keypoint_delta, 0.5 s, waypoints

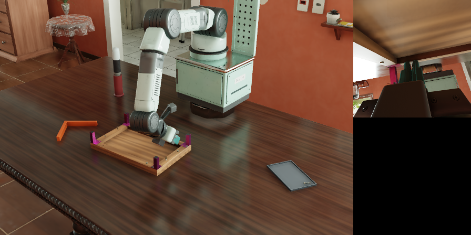R -11 774 1339, 42 66 62, -81 -3 58, 6. Camera 815, 0 46 89, 100 0 0

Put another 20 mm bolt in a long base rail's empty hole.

R500502500512500491488499509
